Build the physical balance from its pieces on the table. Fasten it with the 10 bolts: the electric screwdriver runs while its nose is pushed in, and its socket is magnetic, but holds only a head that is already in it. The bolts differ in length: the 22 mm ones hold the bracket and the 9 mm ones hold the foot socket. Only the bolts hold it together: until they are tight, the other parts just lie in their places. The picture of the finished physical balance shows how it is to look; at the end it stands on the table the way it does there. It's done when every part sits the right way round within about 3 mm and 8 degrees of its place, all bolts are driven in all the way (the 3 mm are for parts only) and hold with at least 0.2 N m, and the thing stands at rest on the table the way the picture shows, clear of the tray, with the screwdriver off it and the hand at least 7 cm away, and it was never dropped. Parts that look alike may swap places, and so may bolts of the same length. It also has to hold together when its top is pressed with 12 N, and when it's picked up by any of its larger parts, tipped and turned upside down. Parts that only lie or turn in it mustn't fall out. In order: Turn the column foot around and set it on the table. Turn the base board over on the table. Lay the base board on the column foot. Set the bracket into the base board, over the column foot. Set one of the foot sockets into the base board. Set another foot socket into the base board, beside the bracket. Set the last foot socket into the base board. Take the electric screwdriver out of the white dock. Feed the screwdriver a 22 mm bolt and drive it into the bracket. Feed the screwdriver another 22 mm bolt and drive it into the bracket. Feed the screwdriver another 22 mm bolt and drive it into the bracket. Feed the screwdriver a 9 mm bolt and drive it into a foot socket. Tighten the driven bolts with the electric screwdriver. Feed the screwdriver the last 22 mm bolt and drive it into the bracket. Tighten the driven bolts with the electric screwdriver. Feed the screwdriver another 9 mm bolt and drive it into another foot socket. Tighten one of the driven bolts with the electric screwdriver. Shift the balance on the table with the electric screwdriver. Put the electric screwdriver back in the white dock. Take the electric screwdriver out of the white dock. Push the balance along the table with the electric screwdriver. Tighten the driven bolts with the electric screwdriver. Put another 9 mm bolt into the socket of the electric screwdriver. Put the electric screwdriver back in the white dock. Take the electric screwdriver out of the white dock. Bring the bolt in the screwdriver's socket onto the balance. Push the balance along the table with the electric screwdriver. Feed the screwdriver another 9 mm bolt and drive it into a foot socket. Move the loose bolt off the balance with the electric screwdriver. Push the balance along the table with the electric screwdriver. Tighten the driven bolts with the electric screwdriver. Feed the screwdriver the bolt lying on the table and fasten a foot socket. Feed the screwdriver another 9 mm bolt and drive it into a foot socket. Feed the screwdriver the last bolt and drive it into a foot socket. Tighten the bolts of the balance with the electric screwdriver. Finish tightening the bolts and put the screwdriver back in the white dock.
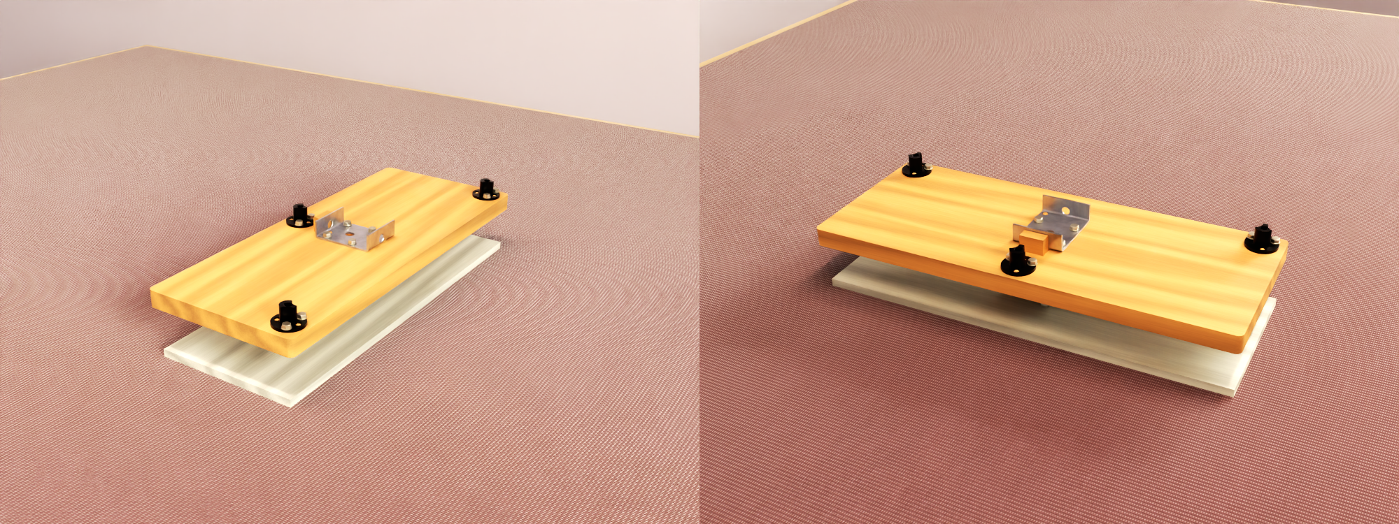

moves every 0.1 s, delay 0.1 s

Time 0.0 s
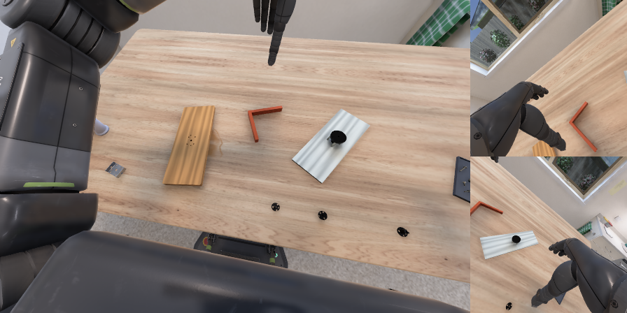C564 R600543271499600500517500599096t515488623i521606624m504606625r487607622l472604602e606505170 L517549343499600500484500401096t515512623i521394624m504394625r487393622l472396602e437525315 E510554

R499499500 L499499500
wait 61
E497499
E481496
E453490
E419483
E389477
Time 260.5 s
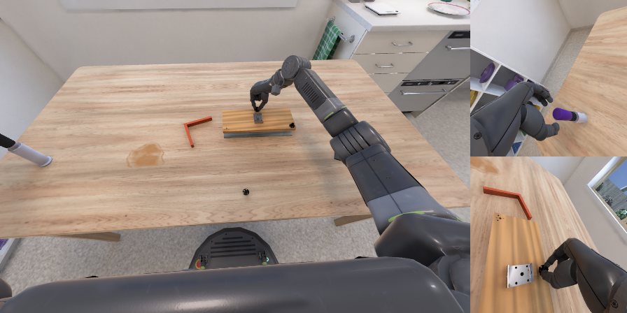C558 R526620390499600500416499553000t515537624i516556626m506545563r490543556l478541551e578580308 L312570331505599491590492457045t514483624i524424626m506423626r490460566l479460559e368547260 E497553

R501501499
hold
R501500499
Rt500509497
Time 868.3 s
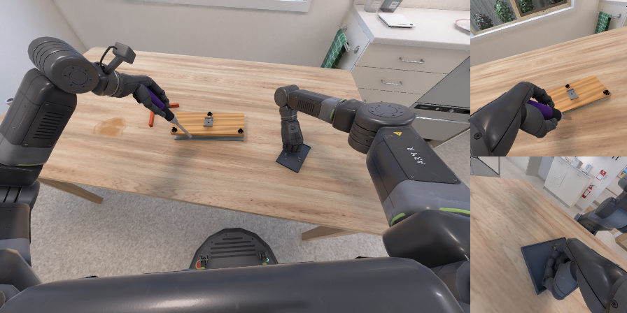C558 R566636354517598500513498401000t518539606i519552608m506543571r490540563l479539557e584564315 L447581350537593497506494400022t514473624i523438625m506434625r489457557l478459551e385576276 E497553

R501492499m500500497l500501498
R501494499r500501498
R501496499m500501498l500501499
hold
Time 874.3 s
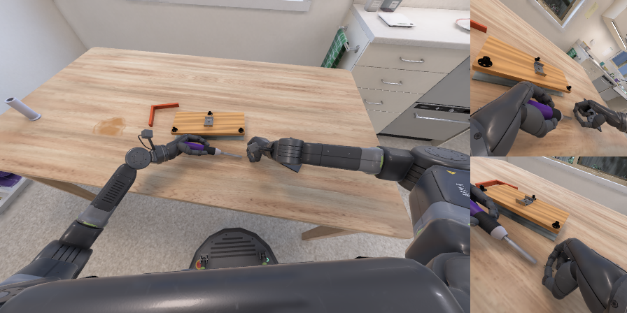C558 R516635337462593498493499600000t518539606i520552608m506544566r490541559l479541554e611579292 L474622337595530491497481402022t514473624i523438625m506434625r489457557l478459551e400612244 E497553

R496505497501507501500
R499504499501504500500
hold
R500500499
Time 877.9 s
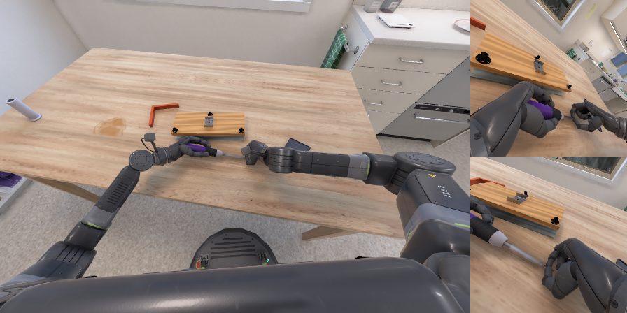C558 R515638337462592501501499600000t518539606i520552608m506544566r490541559l479541554e609582292 L475624337595529492497481402022t514473624i523438625m506434625r489457557l478459551e402613244 E497553

hold
hold
R499499500t500503498r500501499l500500499
R497499500m500500499 Lt501477492
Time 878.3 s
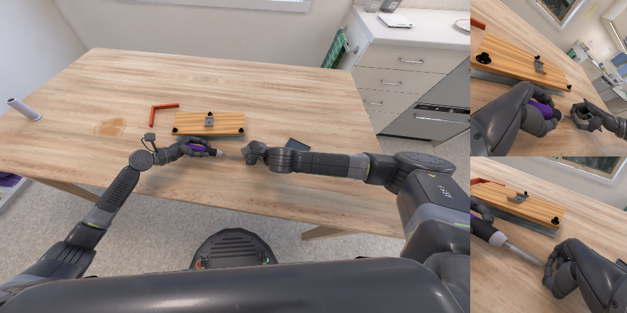C558 R515638337462592501501499600000t518539606i520552608m506544566r490541559l479541554e609582292 L475624337595529492497481402022t514473624i523438625m506434625r489457557l478459551e402613244 E497553

R497499500
R497499499
R498499499
R498499499
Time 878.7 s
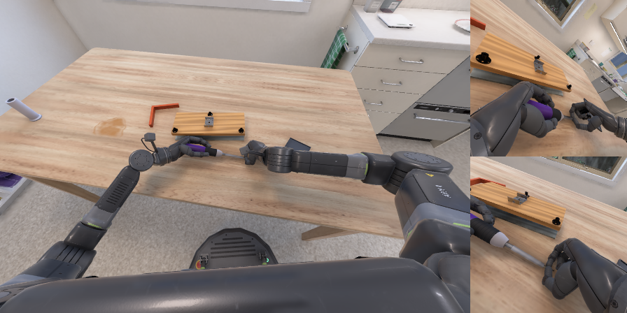C558 R514638337462592501501499600000t518539606i520552608m506544566r490542559l478541553e608583293 L475624337595529492497481402022t515473624i523438625m506434625r489457557l478459551e402613244 E497553

R499498500
hold
R499497499
R500497499
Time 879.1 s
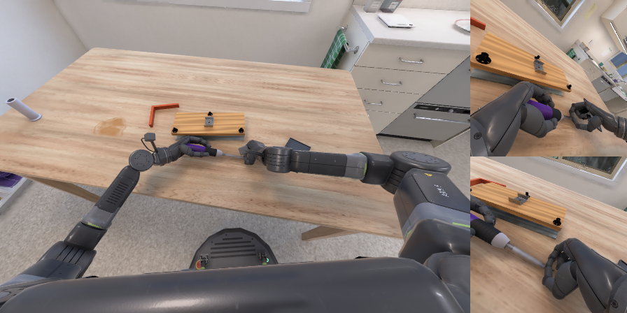C558 R514638337462592501501499600000t518539606i520552608m506544566r490542559l478541553e608583293 L475624337595529492497481402022t514473624i523438625m506434625r489457557l478459551e402613244 E497553

hold
R500498499i500497498
R499499499
hold
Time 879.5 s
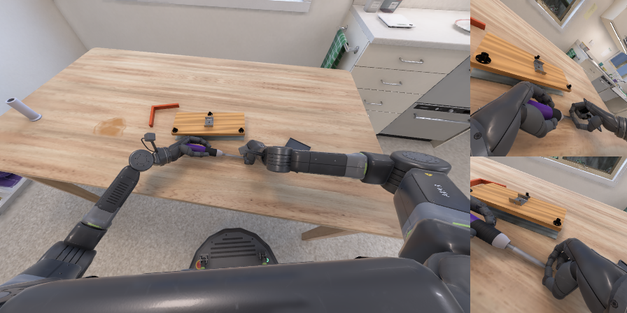C558 R513638337462592501501499600000t518539606i520552608m506544566r490542559l478541553e608583293 L476624337595529491497481402022t515473624i523438625m506434625r489457557l478459551e402613244 E497553

R499500499
hold
R500500499
R500500499
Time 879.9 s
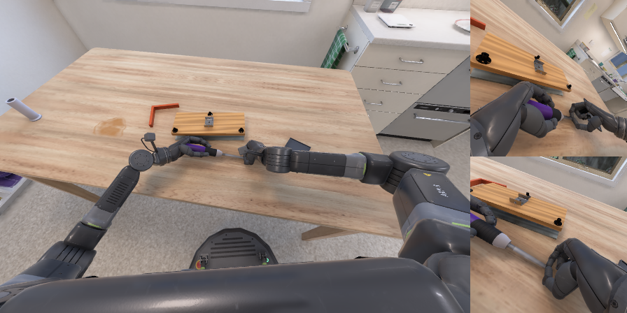C558 R513638337462592501501499600000t517539606i519552608m506544566r490542559l478541553e607583293 L475624337595529491497481402022t514473624i523438625m506434625r489457557l478459551e402613244 E497553

hold
R500499499
hold
hold
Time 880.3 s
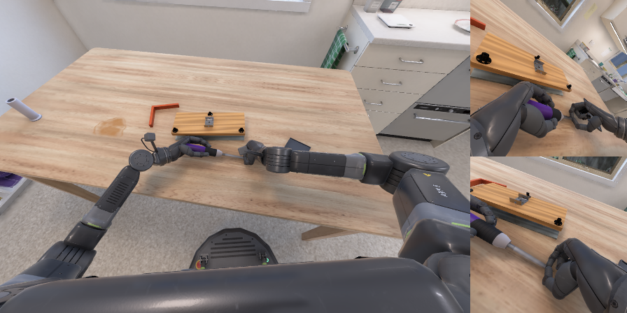C558 R513638337462592501501499600000t518539606i519552608m506544566r490542559l478541553e607583293 L475624337595529491497481402022t514473624i523438625m506434625r489457557l478459551e402613244 E497553

L500499499497499501500
L500499499492498501500
L500499500487496501500
L500499500482494501500
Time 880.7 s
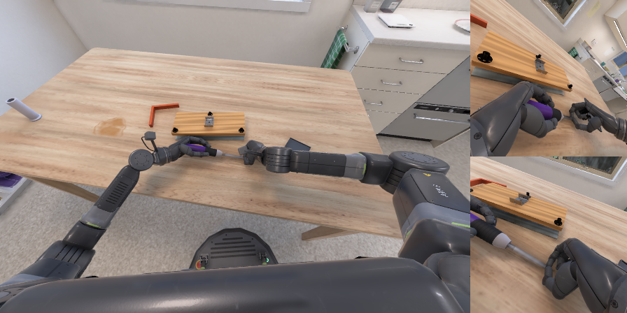C558 R513638337462592501501499600000t518539606i519552608m506544566r490542559l478541553e607583293 L475624337595529491498477403022t515473624i523438625m506434625r489457557l478459551e401613244 E497553

L500499501479493502500
L500500501478493502500
R500498499 L499500501478493502500
L499500500477493501500
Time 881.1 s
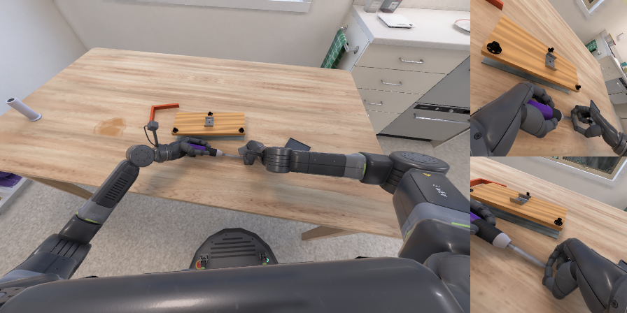C558 R513638337462592501501499600000t518539606i519552608m506544566r490542559l478541553e607583293 L475625338596527492507451413022t515473624i523438625m506435625r489457557l478459551e399610248 E497553

R500498500 L499500500477493501500
Ri501496498 L499499500478493502500
R500498500 L500499500478493502500
L500499499478493502500
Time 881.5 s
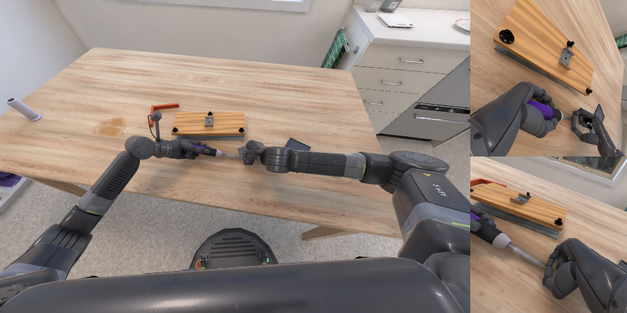C558 R513638337462592501501499600000t518539606i519552608m506544566r490542559l478541553e607583293 L475625338596525493515427434022t515473624i523438625m506435625r489457557l478459551e399608254 E497553

R500499499 L500500499479493501500
R500500499 L500500499481494501500
R500499499 L500499499491497501500
L501498499504502501500
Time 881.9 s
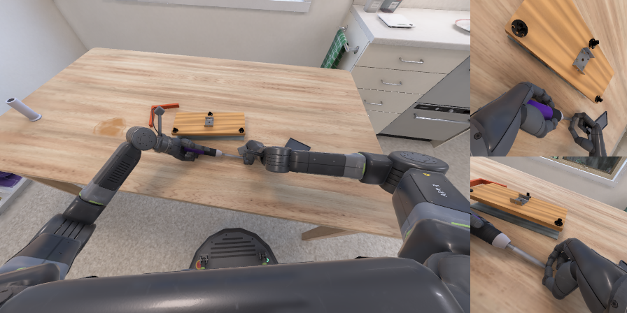C558 R513638337462592501501499600000t517539606i520552608m506544566r490542559l478541553e607583293 L475625338597524495520410462022t515474624i523438625m506435625r489457557l478459551e400606260 E497553

R499498498 L501498499515505501500
R499497499 L501498499521506500500t500477492
L501498498523507500500
Rt501503499 L501498498523507500500
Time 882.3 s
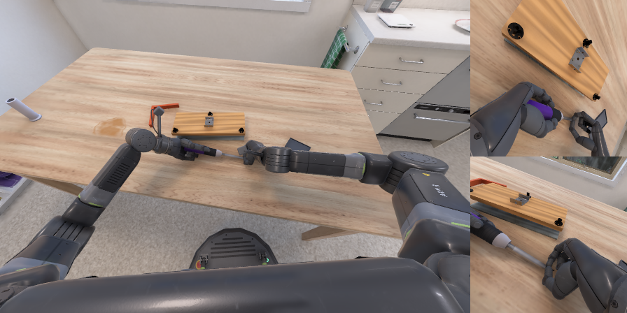C558 R513638337462593501502499600000t517539606i520552608m506544566r490542559l478541553e607583293 L475625338597525494518417447022t514474624i523439625m506435625r489457557l478459551e399607257 E497553

R499499499i500496497 L501498499523507500500
R499500499 L501498499523507500500
R500499499t501504498 L502498498523507500500
L502498498522507500500
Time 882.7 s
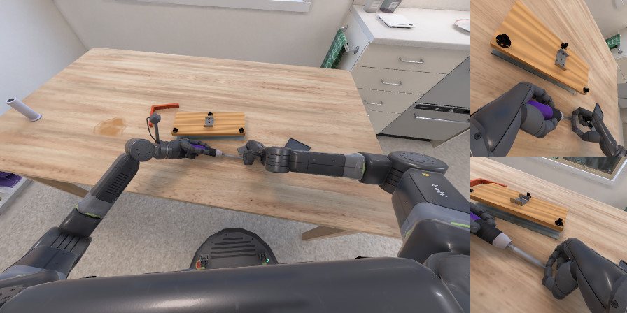C558 R513638337462592501501499600000t517539606i519551608m506544566r490542559l478541553e607583293 L475625338596527492511439422022t514474624i523439625m506435625r489457557l478459551e399609251 E497553

R500498500 L502498498522507500500
R499498500 L501498499522507500500
R499497500 L501499499520506500500
R500497499 L501499499517505500500
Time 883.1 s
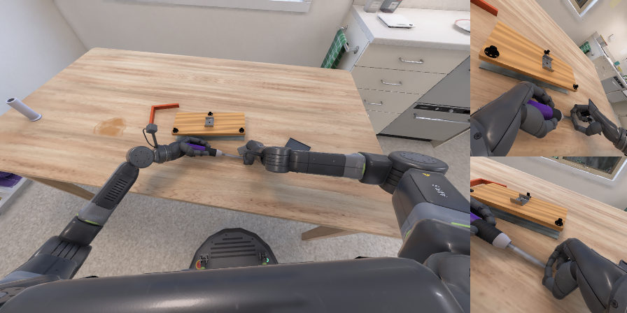C558 R513638337462592501501499600000t517539606i519551608m506544565r490542559l478541553e607583293 L475624338595529491502465406022t514473624i523438625m506435625r489457557l478459551e399611246 E497553

L501499498511503500500
R500498499
hold
hold
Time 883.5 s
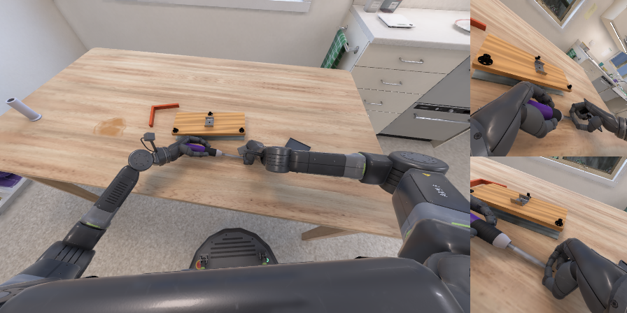C558 R513638337462592501501499600000t518539606i519552608m506544565r490542559l478541553e607583293 L475624337595529492497482402022t514474624i523439625m506435625r489457557l478459551e401613244 E497553

hold
hold
Rt501503499i501497498
R502498499t500502499m500500501r500499501l500500501
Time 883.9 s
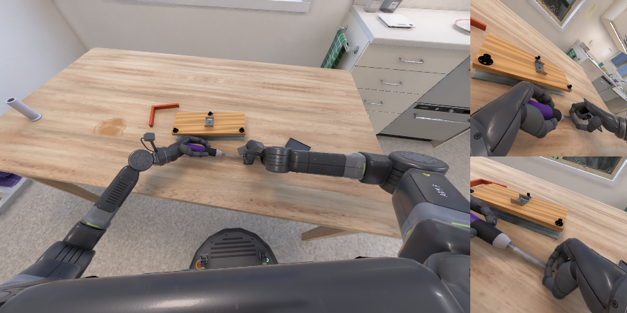C558 R513638337462592501501499600000t518539606i519552608m506544565r490542559l478541553e607583293 L475624337595529492497481402022t514474624i523439625m506435625r489457557l478459551e401613244 E497553

R504499499m500500502
R506499499i500498498m500500503r500499502l501499502
R508499500
R510499500m500500502r500500502e507494497
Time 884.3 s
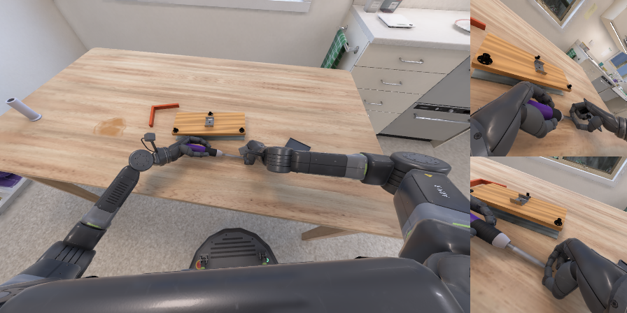C558 R514638337462592501501499600000t518539606i519552608m506544567r490541560l478540554e608583292 L475624337595529492497481402022t514473624i523438625m506435625r489457557l478459551e401613244 E497553

R511499500t500501499l500500501
R511500499m500500502l500500501
R508499498i500498499r500500501l500500501
R506500499l500500501 L500499500
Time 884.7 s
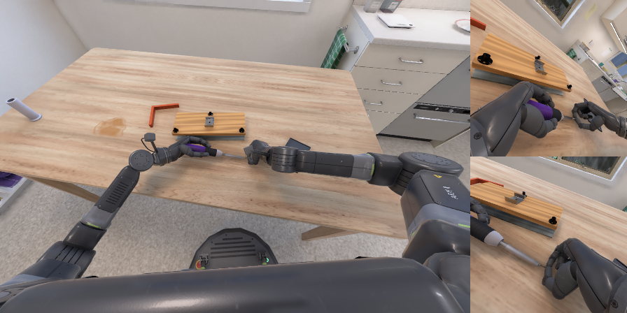C558 R518638337462592502501499600000t518539606i519552608m506544569r490541562l479540556e611581291 L475624337595529492497481402022t514473624i523438625m506435625r489457557l478459551e401613244 E497553

hold
hold
R500500499
R500499499 L500499499
